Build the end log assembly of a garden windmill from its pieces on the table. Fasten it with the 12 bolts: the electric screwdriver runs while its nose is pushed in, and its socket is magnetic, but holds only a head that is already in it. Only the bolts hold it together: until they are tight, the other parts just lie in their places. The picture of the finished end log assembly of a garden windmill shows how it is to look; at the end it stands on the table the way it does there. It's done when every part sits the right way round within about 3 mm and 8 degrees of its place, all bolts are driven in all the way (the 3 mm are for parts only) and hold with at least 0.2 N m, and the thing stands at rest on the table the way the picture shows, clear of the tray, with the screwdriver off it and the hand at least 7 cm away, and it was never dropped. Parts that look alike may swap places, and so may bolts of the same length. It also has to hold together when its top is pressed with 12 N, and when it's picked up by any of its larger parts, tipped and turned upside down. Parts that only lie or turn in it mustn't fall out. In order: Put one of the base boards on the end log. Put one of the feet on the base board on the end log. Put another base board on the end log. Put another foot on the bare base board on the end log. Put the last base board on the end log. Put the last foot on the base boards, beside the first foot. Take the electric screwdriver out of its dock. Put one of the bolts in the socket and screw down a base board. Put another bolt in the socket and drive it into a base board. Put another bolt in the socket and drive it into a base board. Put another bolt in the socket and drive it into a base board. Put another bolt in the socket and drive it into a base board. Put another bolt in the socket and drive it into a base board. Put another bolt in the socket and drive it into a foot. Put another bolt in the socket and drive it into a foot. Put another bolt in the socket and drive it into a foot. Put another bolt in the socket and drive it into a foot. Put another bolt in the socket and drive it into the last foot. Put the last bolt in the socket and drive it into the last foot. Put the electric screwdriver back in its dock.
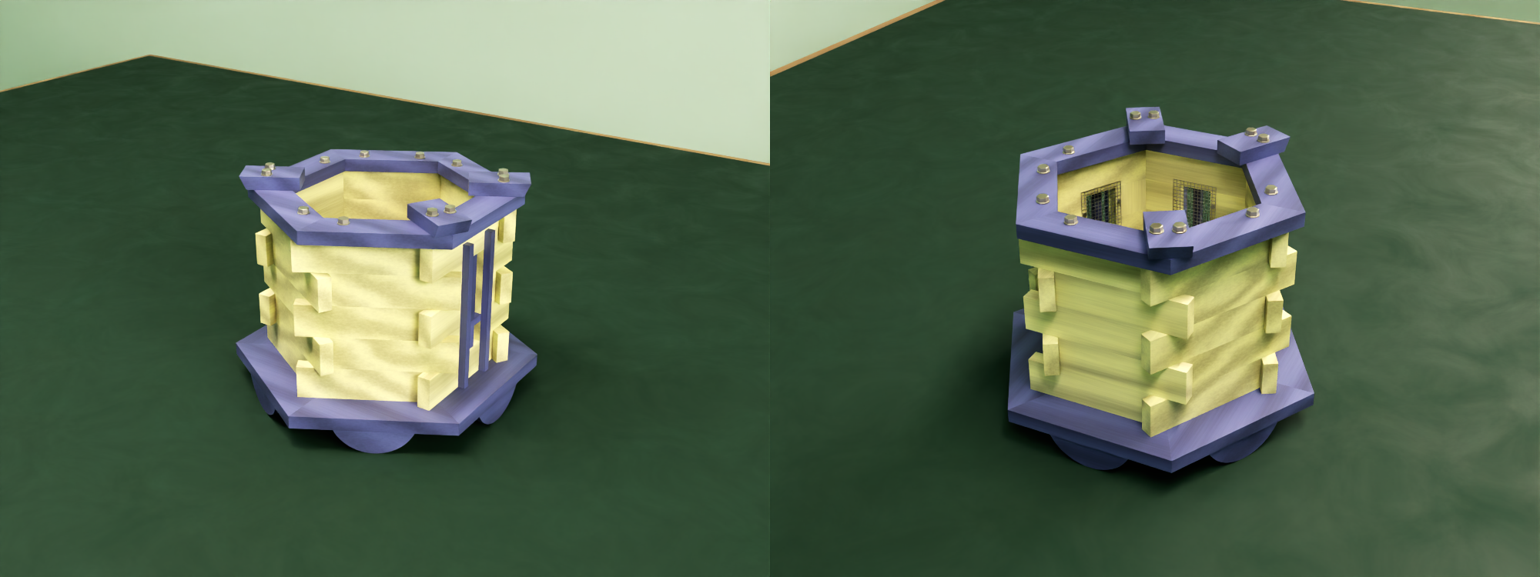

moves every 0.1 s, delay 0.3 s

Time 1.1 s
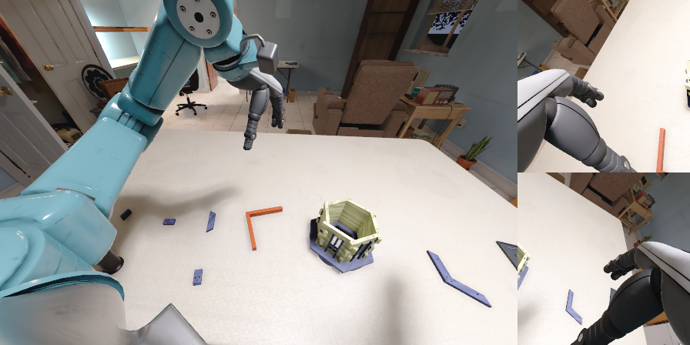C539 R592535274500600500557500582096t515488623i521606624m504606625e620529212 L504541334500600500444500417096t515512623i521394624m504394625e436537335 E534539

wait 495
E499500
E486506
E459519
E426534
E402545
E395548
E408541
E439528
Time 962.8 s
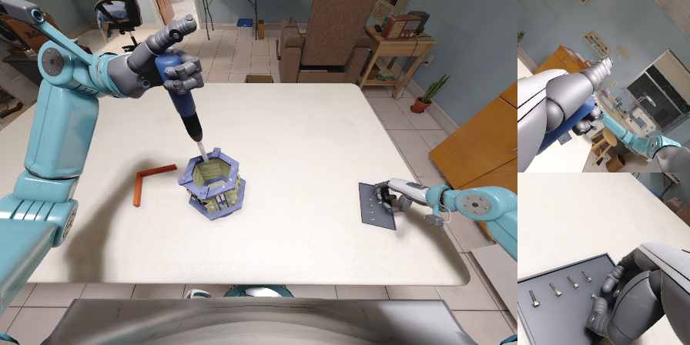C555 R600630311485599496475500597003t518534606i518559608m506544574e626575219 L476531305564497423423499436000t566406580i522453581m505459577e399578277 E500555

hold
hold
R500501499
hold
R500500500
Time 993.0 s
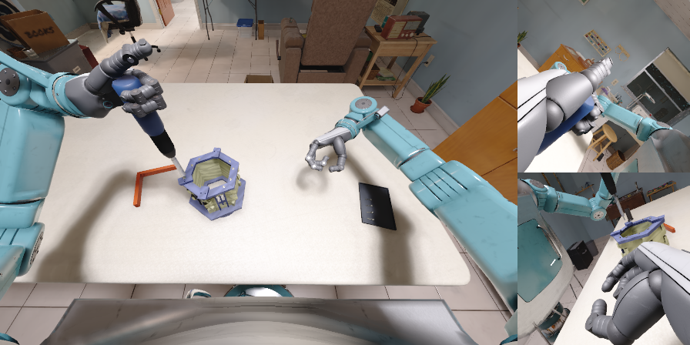C555 R546593314497541409400497502006t518532606i518562608m506544574e592568292 L462536297564498423423499436000t566405580i522453581m505459577e389580264 E500555

R516511495513474503500e490472511
R517514494513472504500e492482507
R517516494512471506500
R517515495512471507500e503492501
R518515494511472508500e506487500
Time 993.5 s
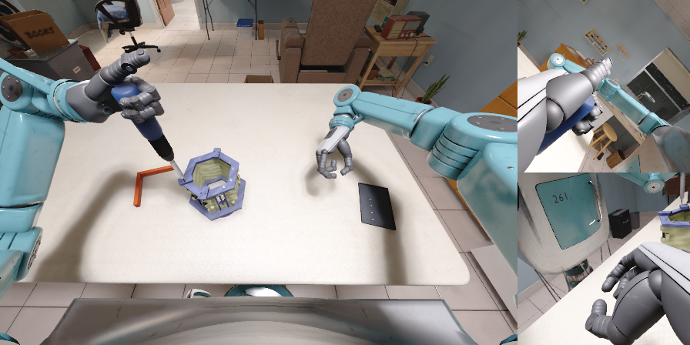C555 R556599310533560427410498457006t518532606i518562608m506544574e588551297 L460538295563498423423499437000t566405580i522453581m505459577e388581262 E500555

R518515493510472509500e508482500
R519516493509471511500e510485498
R519517494507471512500
R519516494506472512500
R519516494505472513500e519497491
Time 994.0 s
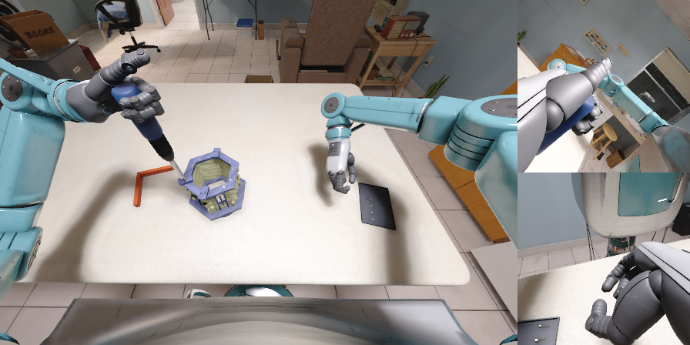C555 R566606311551577461441498420006t518532606i518562608m506544574e590546300 L461538297564498423423499436000t566405580i522453581m505459577e389581263 E500555

R521516494504472513500
R521516495502472513500
R521517495501472514500
R520517495499472514500e519499487
R519518495498473513500
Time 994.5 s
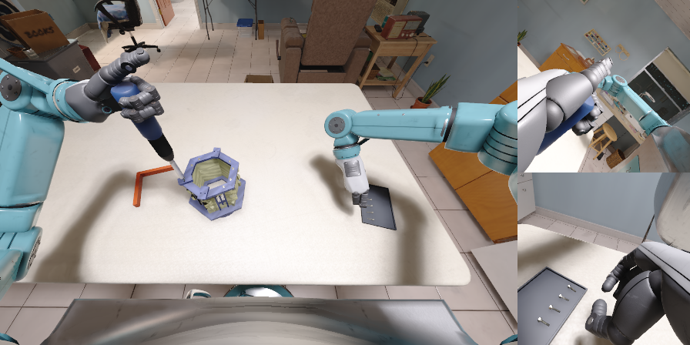C555 R577616309541591496495498400006t518532606i518562608m506544574e602543294 L461537297564498423423499436000t566405580i522453581m505459577e389580263 E500555

R517518496498476511500
R515517496498480509500
R511515497498485507500
R506511499499492504500
R503507500499497502500
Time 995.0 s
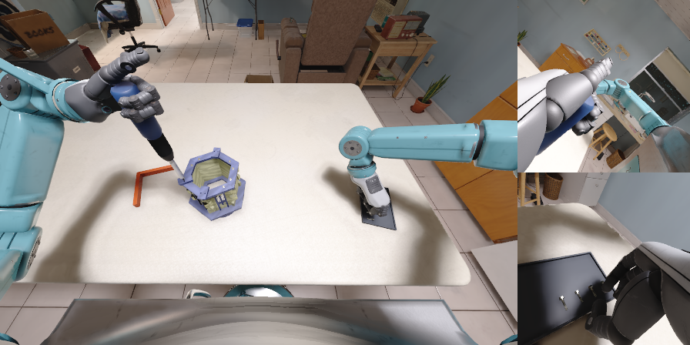C555 R586626307518598507540499408006t518532606i518562608m506544574e610544287 L461537297564498423423499436000t566405580i522453581m505459577e389580263 E500555

R501503500500499500500
R500501500
hold
R500500500500500500500
hold
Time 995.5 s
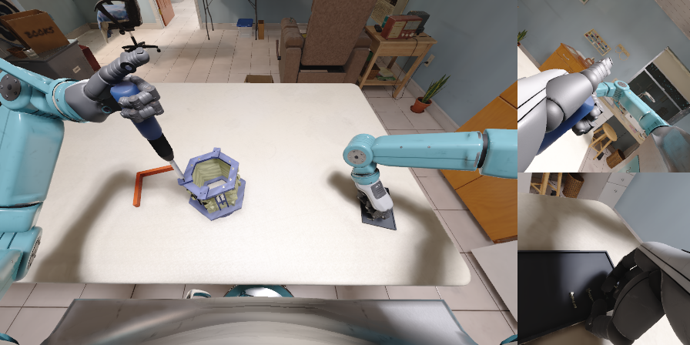C555 R587629306514599508547500412006t518532606i518562608m506544574e611546286 L461537297564498423423499436000t566405580i522453581m505459577e389580263 E500555

hold
hold
hold
hold
hold
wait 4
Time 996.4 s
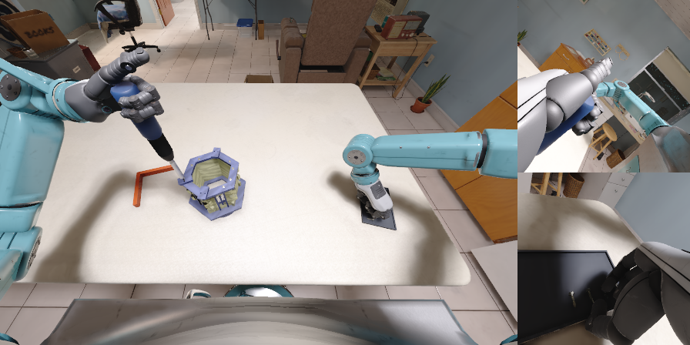C555 R587629307514599508547500412006t518532606i518562608m506544574e611546286 L461537297564498423423499436000t566405580i522453581m505460577e389580263 E500555

hold
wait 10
L499500500
L499501500
L499502500
L500502499
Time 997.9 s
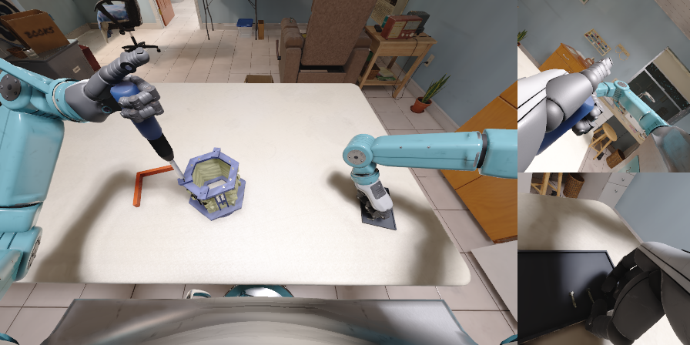C555 R587629307514599508547500412006t518532606i518562608m506544574e611546286 L461537297564498423423499436000t566405580i522453581m505459577e389580263 E500555

L500502499
L500503500
L500503500
L500499500
L500499500
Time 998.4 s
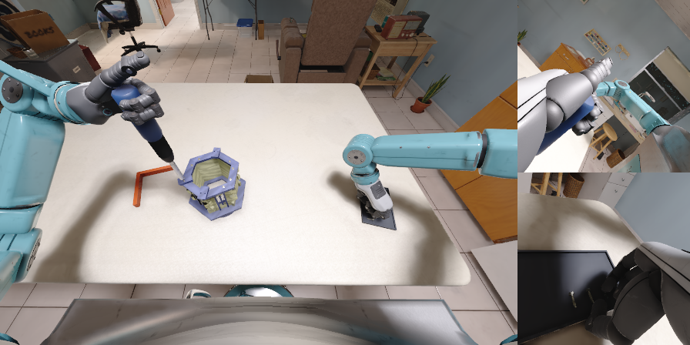C555 R587629307514599508547500412006t518532606i518562608m506544574e611546286 L461538297564498423423499436000t566405580i522453581m505459577e389581262 E500555

hold
hold
hold
hold
hold
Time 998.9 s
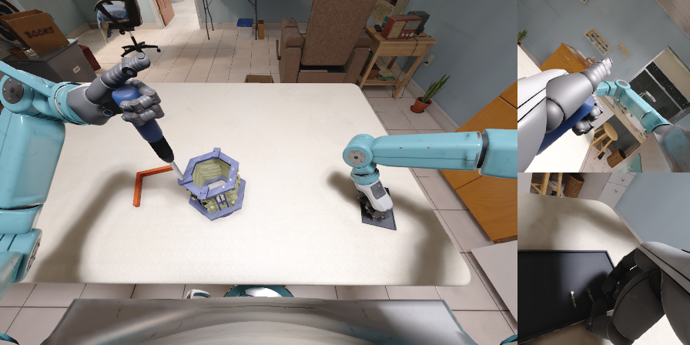C555 R587629306514599508547500412006t518532606i518562608m506544574e611546286 L461539297564498423423499436000t566405580i522453581m505460577e389581262 E500555

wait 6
L500500500
L501500501
hold
L500500501
L499501500
hold
L499500499
L500500498
L501500498
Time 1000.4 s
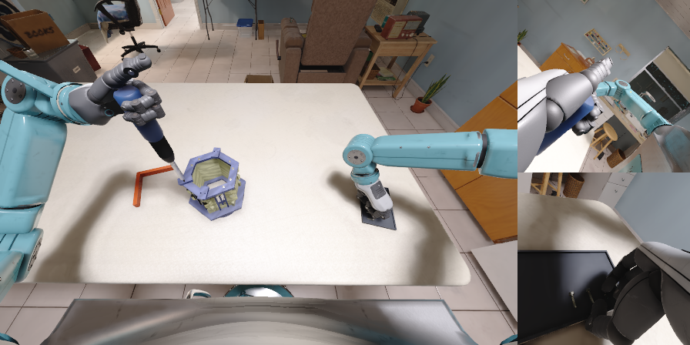C555 R587629307514599508547500412006t518532606i518562608m506544574e611546286 L461539297564498423423499436000t566405580i522453581m505460577e389581262 E500555

L502500499
L502500500
L501500501
L500500502
L499501502
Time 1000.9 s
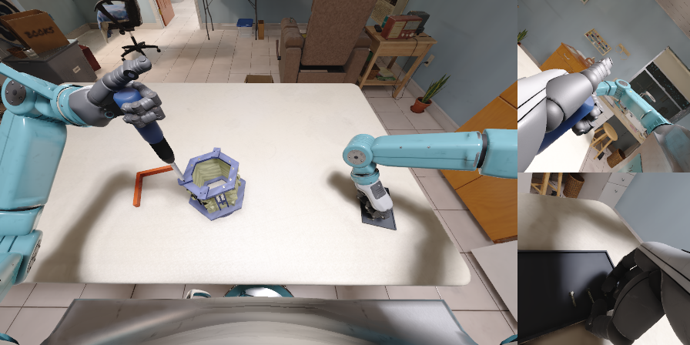C555 R587629307514599508547500412006t518532606i518562608m506544574e611546286 L461539297564498423423499436000t566405580i522453581m505460577e389581262 E500555

hold
L498500499
L498500498
L499500497
L501500498
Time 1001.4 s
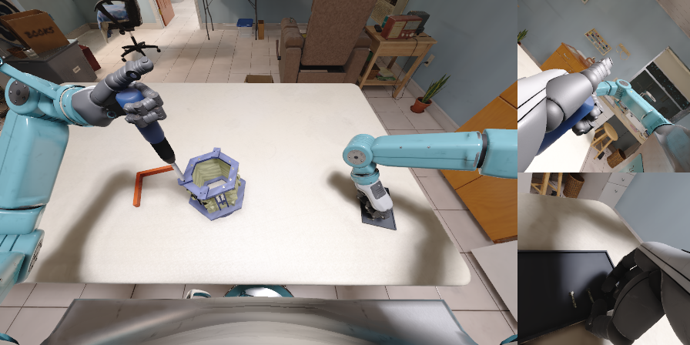C555 R587629307514599508547500412006t518532606i518562608m506544574e611546286 L461540297564498423423499436000t566405580i522453581m505460577e389581262 E500555

L502500499
L501500500
L500500501
L500501501
hold
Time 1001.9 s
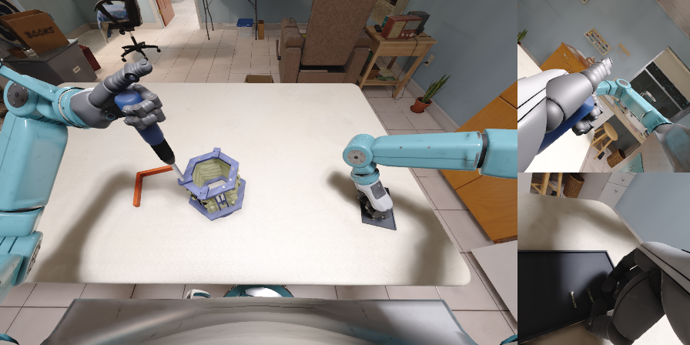C555 R587629307514599508547500412006t518532606i518562608m506544574e611546286 L461540296564498423423499436000t566405580i522453581m505460577e389582261 E500555

hold
hold
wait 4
Le512511503
hold
L501500500
